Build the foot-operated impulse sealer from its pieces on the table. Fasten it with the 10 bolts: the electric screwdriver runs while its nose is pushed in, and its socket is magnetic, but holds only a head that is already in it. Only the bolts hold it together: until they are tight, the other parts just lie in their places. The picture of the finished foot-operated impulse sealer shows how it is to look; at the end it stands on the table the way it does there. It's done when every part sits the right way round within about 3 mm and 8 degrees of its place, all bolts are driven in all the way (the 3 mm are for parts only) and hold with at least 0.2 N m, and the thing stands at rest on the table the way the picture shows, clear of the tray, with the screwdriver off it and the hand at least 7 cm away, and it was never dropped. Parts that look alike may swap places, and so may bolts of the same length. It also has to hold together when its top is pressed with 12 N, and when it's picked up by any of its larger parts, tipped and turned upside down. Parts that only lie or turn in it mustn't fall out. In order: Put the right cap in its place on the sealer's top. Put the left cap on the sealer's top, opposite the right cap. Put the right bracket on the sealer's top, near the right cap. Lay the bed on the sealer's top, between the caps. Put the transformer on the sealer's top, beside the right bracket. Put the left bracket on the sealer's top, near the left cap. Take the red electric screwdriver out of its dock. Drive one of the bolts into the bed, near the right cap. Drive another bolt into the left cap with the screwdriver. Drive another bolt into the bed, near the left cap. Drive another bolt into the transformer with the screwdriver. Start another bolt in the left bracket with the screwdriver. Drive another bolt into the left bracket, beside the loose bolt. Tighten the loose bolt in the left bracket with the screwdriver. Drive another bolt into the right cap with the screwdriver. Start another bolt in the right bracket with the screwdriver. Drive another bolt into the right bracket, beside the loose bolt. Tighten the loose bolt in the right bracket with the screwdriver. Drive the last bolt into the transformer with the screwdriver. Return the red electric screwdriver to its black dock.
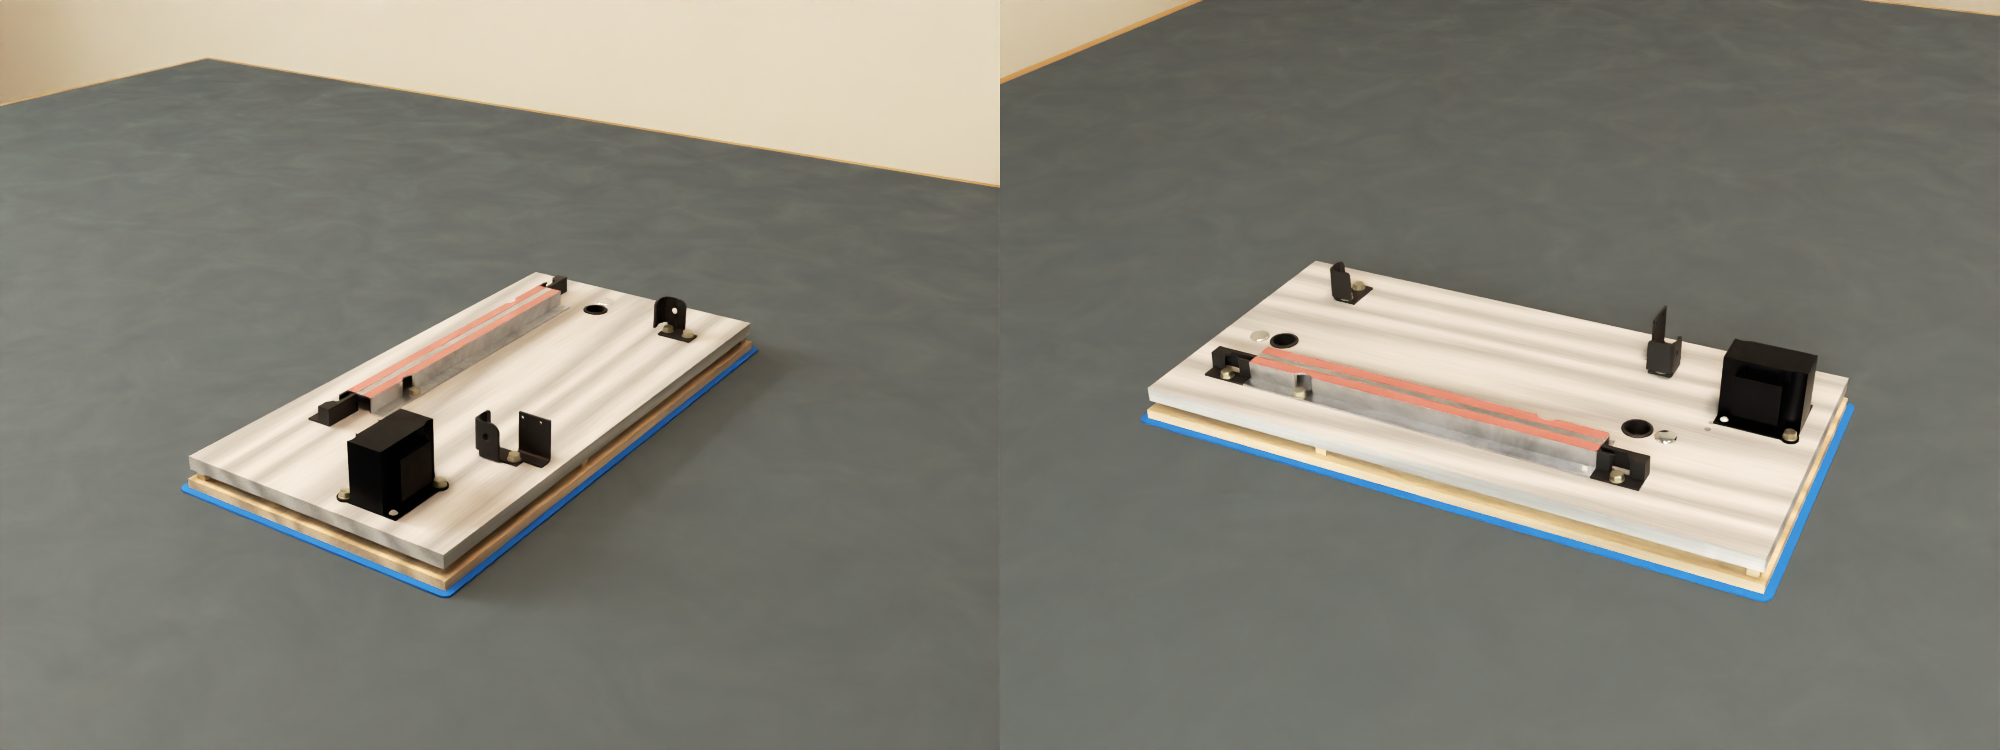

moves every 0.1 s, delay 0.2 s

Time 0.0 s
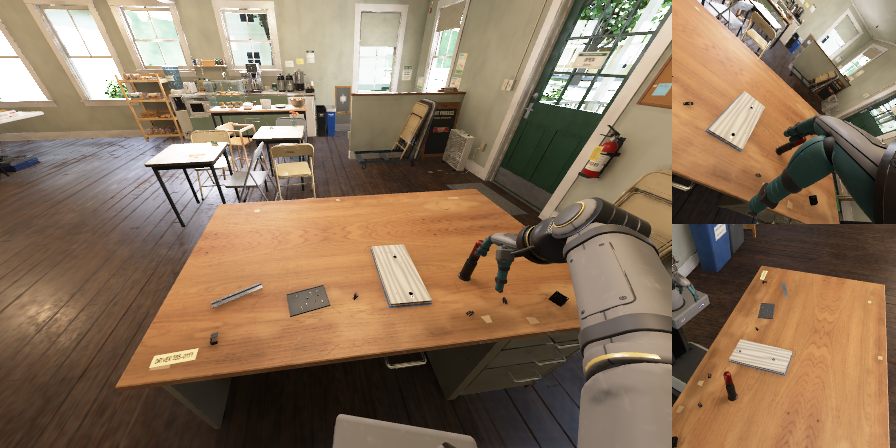C536 R583590334501600501514499599081t513490603i518589604m503589605e538553243

R501500501
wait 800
B505497506
B517490518
B531481532
B542474544
B549471552
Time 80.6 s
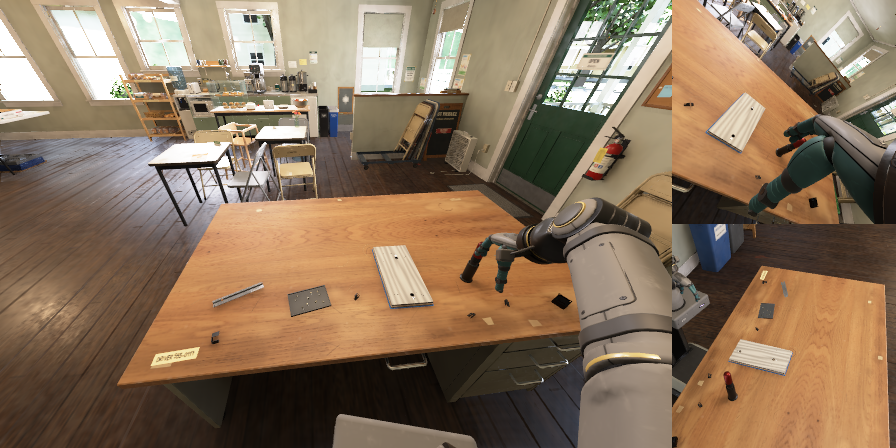C536 R583590337501600501512499599081t513490603i518589604m503589605e542553249

B552470555
B548472551
B540476542
B528483530
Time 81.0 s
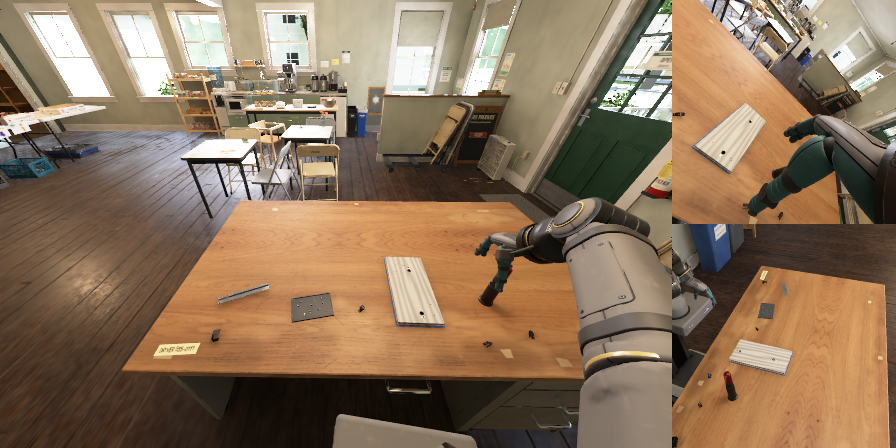C536 R581588339501600500509499600081t513490603i518589604m503589605e542550249

B514492515
hold
hold
hold
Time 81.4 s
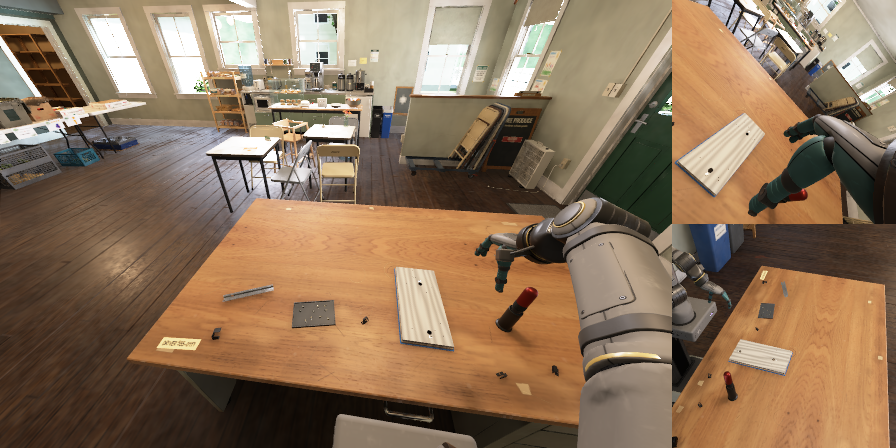C536 R583590333500600500512500599081t513490603i518589604m503589605e539552241

hold
hold
hold
hold
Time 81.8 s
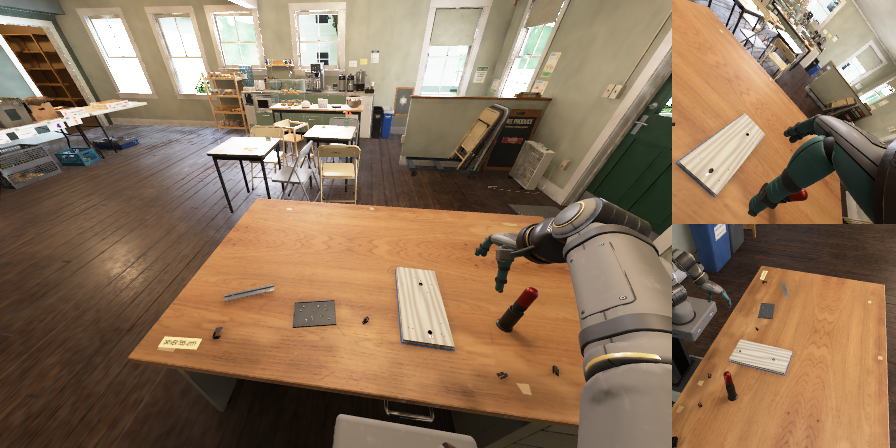C536 R583590333501600501513499599081t513490603i518589604m503589605e540552242

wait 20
Ri498500500m500490501
Ri497500500m500464490
Ri496500500m501451470
Ri497500500m502463462
Rm501483471
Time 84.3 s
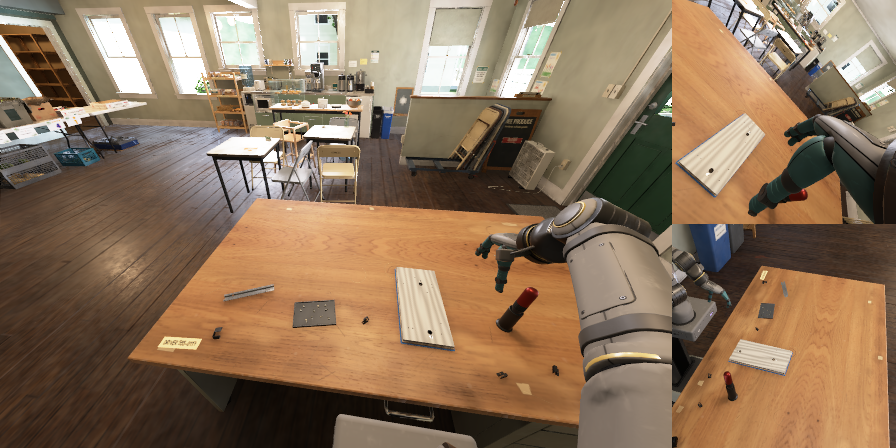C536 R583590333501600501513499599075t513490603i516589604m503564601e540552242

Ri499500500
Rm500498494
Rm500499495
hold
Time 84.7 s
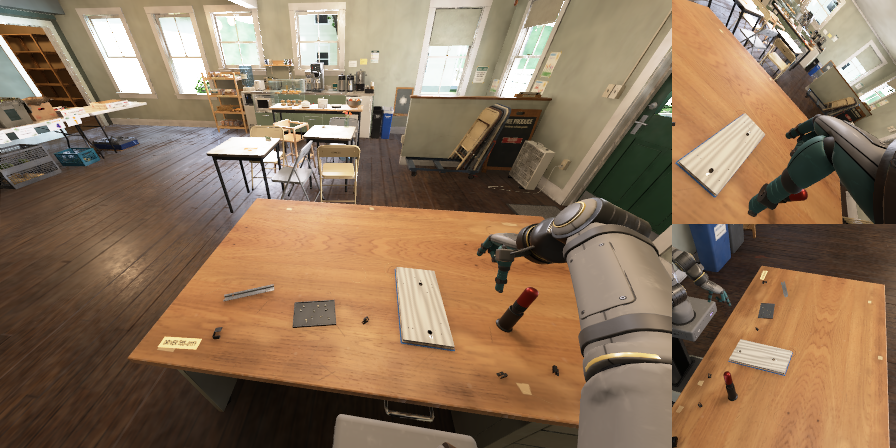C536 R583590333501600501513499599061t513489603i513589604m505537566e540552242

hold
R502501501t500503501i500498501
R506504500500501500500t500508501i500492501
R513508498500502500500t500510498i500489496
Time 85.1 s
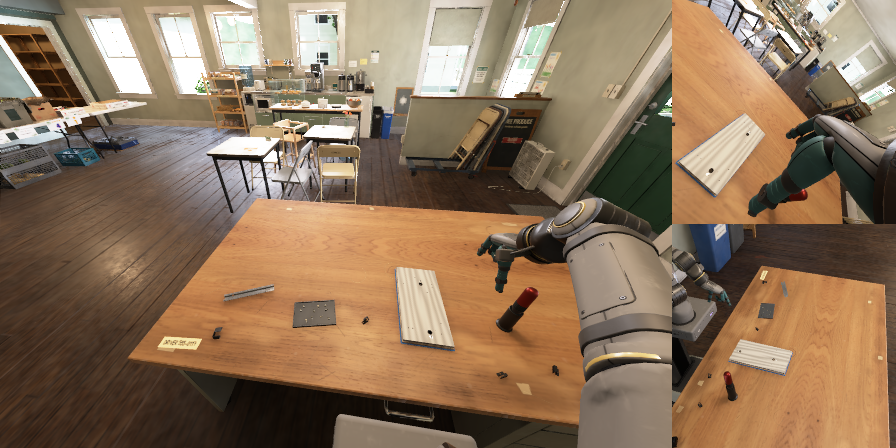C536 R583590333501600501513499599060t513490603i513589604m505536562e540552242

R522516496500504500500t500511493i500488492
R530523495500506500500t500511488i500488487
R539532494500508500500t500510488i500490490
R546540493500509500500t500512492i500490494
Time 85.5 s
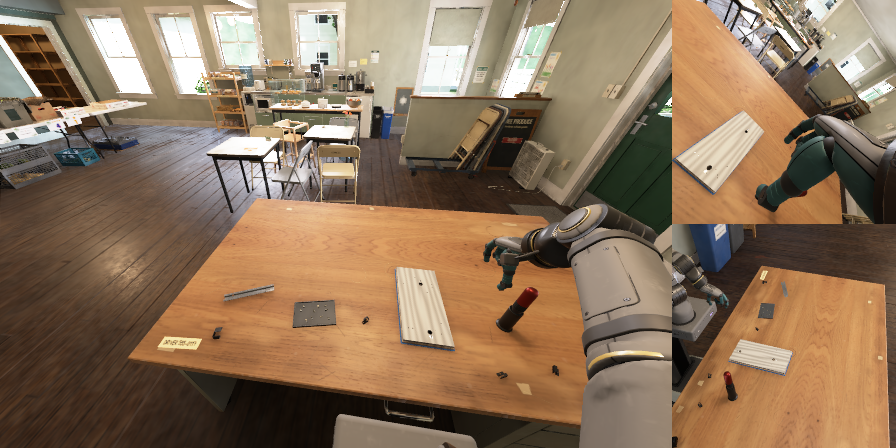C536 R588594332501600501516499599037t513504598i513572597m505536562e540552243

R551545492500509500500t501511496i501492498
R553548491500510500500t500503499i500497499
R553549491500510500500t500508498i501492498m501500498
R553551490500510500500t501514496i502487495m501500497
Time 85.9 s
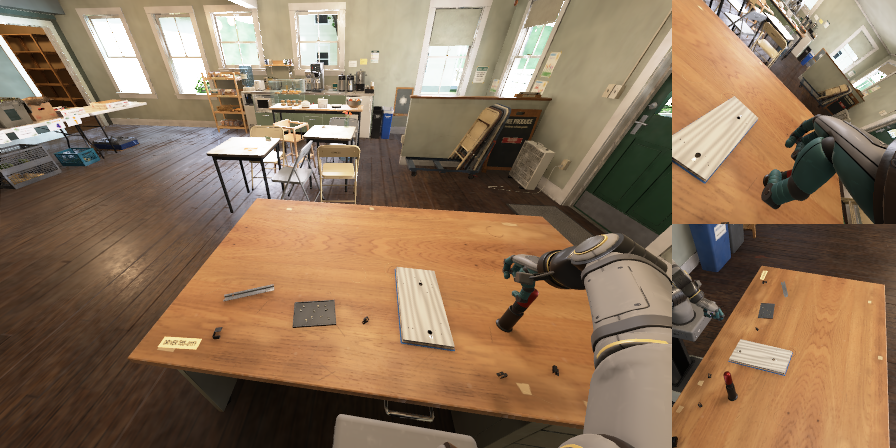C536 R602606330500600501524499597021t514516590i514562591m505536562e544551248

R552552490499510499500t502518494i503484493
R552553490499510499500t502515495i502487495m500500497
R550553491500510499500t500491503i498510505m500500502
R549554491500509499500m500500502
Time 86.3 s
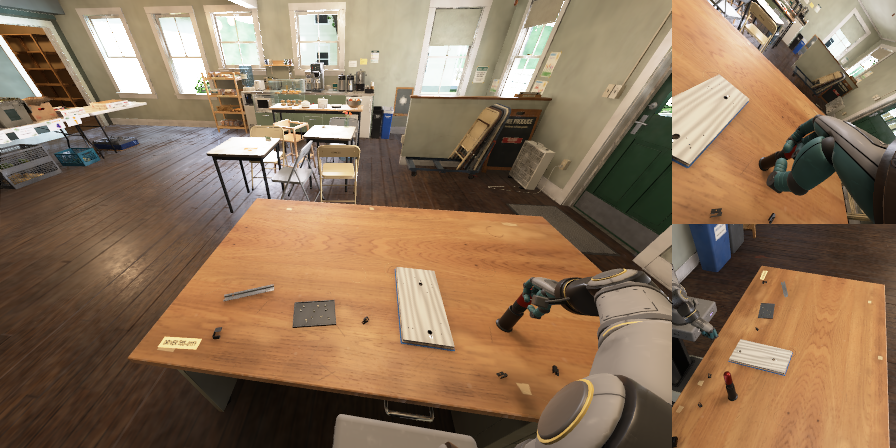C536 R617621327500600500534500594000t515532585i517546585m506536559e551551257

R549554492500509499500m500501503
R548555492500509499500m500500502
R548555492500509500500
R548556492500509500500
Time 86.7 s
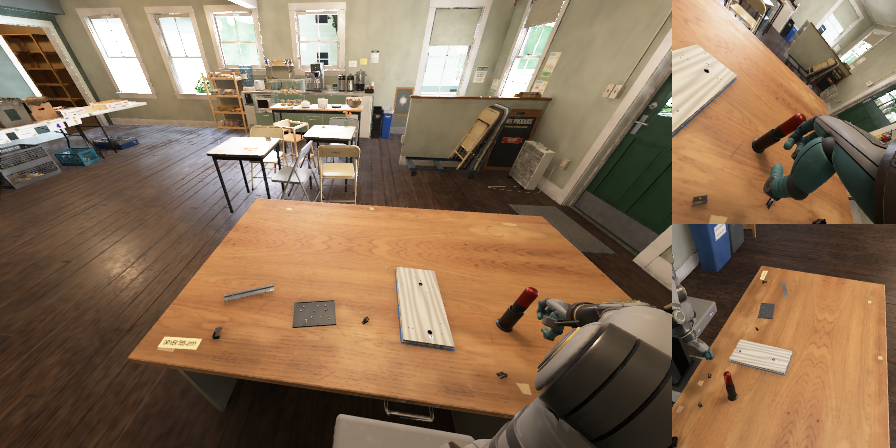C536 R632637324500600500542500591016t514519590i514560591m506537562e561555269

R547556492500509500500
R546557492500509499500
R545558493500509499500
R544557493500509499500
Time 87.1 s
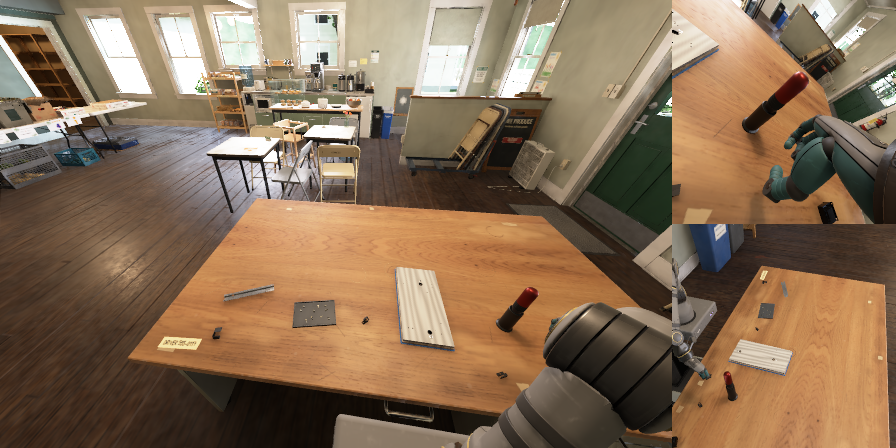C536 R646654322500600499551501586017t514519590i514560592m506536562e574563277

R538553494501508500500
R531546495501506500500
R522538498501504500500
R514529499
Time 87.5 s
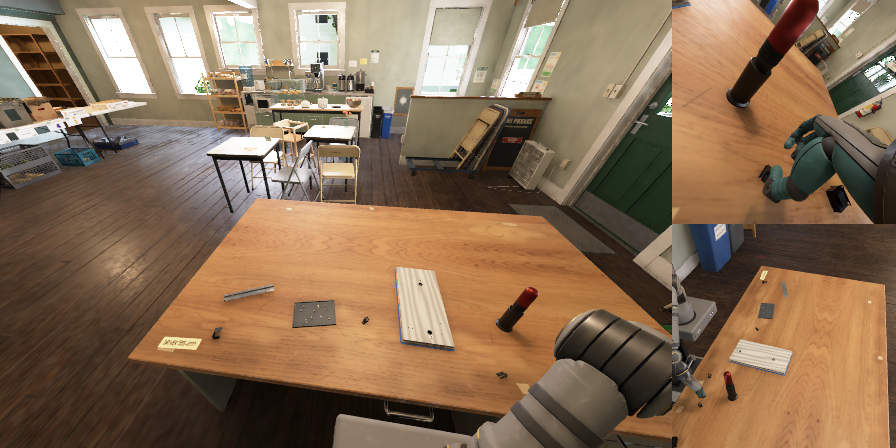C536 R658670319499600499558501582017t514519590i514560592m506536562e587574281

R508521501
R504513501500501499500
R501507501
hold
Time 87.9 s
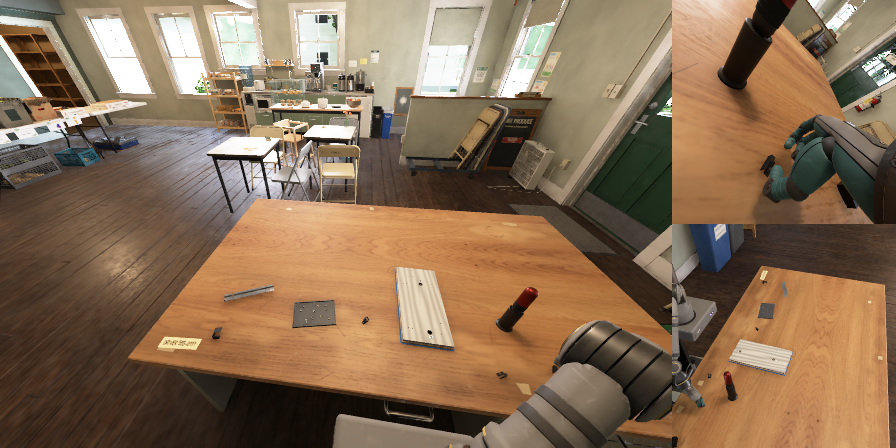C536 R661678319500600500559501581017t514519590i514560592m506536562e591580281

hold
hold
R500500500
hold
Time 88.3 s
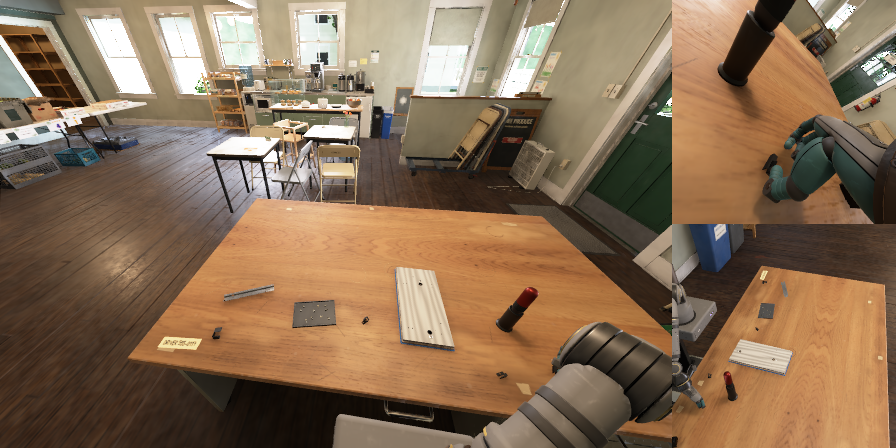C536 R661679319500600500559500580017t514519590i514560592m506536562e592580281

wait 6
R500502500
R499505500501500500500
R499509499
R498512499
R498512499
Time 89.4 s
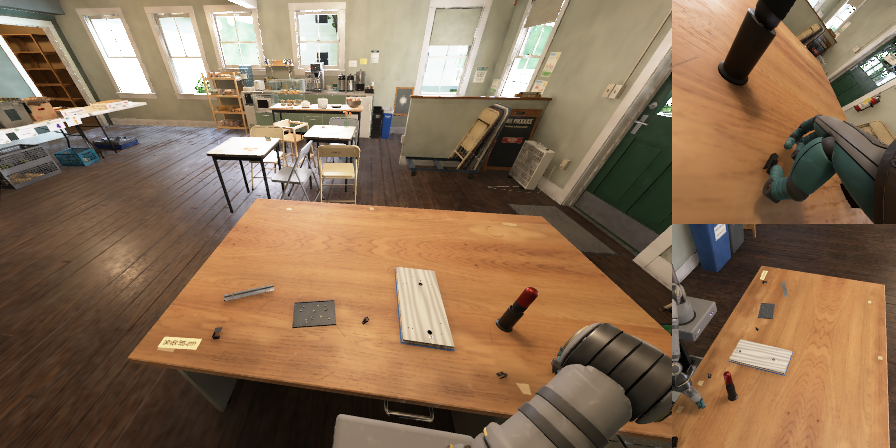C536 R661680319500600500559500580017t514519590i514560592m506536562e592581281

R499511500
R500507500
R500504501
hold
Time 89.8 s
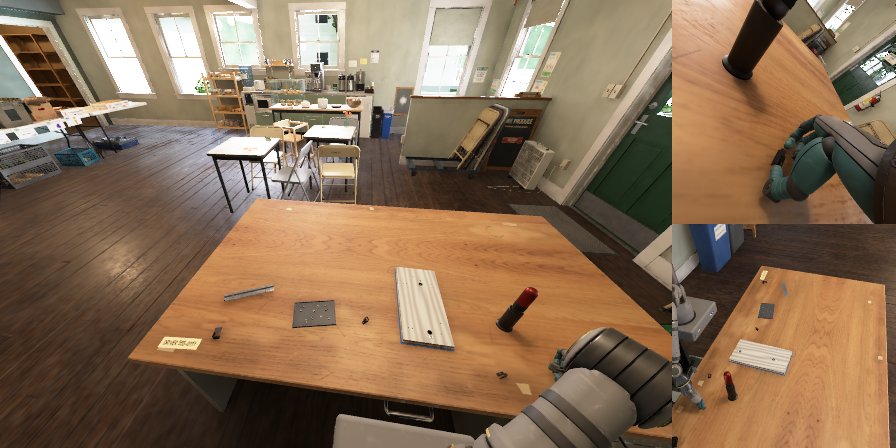C536 R661683319500600500560500580017t514519590i514560592m506536562e594582280

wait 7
R499500500
Rt500501500i500498500
Rt500505500i500495500
Ri501495500
Ri501495500
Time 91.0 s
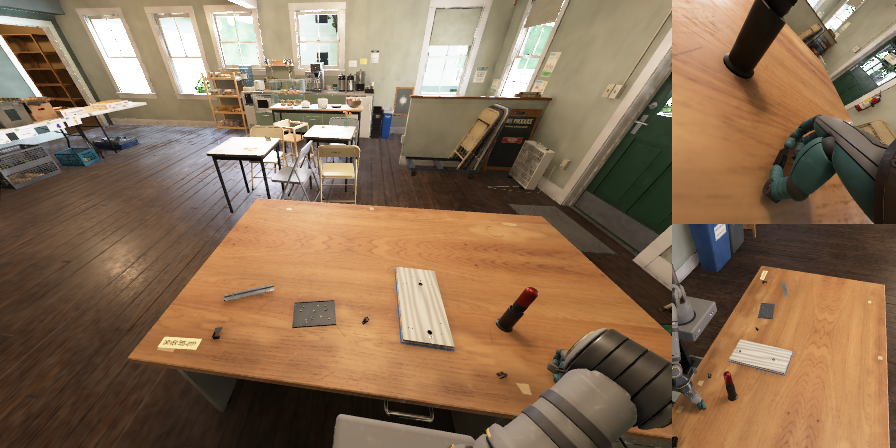C536 R661684319500600500559500580016t514519590i514559592m506536562e594582280

R500500500i501495500
Rt500498500i500499500
Rt500500499i500498499m500500498
Rm500500497
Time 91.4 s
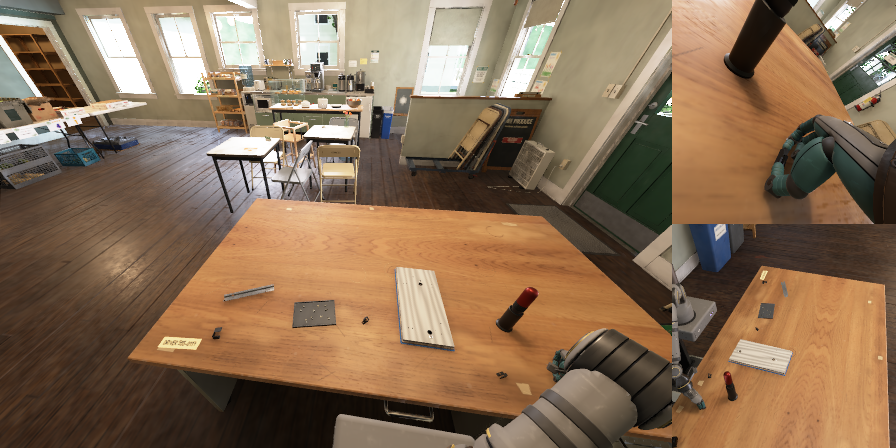C536 R661684319500600501559499580010t514522591i515554592m506536562e594582280

Rt500504499i500497499
Rt501503499m500500497
R500500500500500499500m500500497
hold
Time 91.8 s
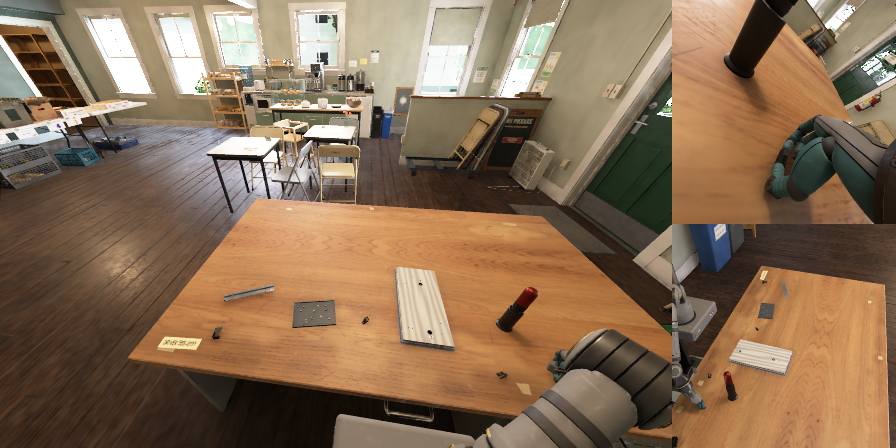C536 R661684319500600500559500580010t514522590i515554591m506536560e594582280

Rm500500498
hold
hold
Rt499502499
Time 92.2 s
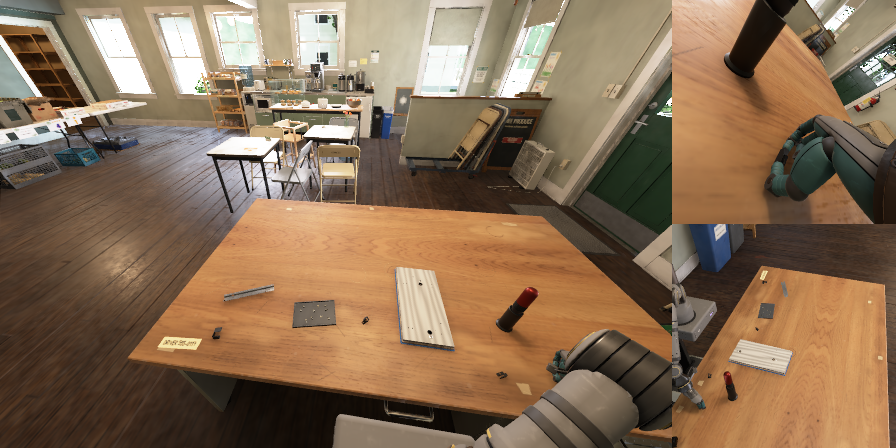C536 R661684319501600501559499580010t515523590i515554592m506537556e594582280

hold
hold
Ri501496499
hold
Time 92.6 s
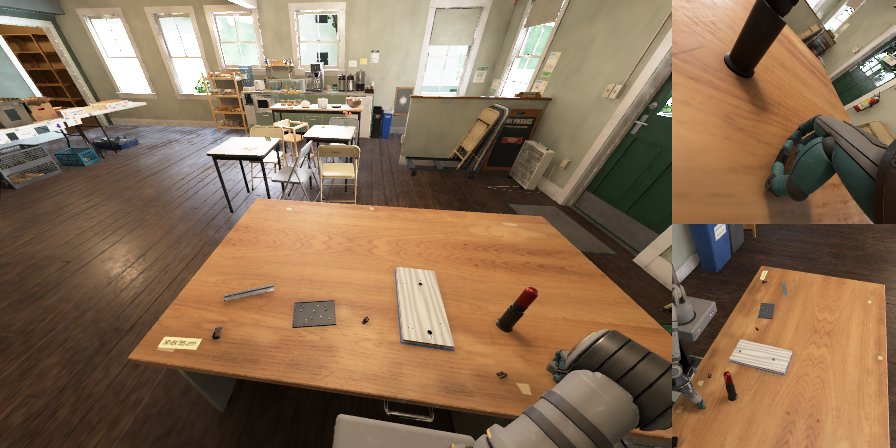C536 R661684319501600501559499580010t514523590i515554592m506536556e594582280

hold
hold
Rt500502499
hold
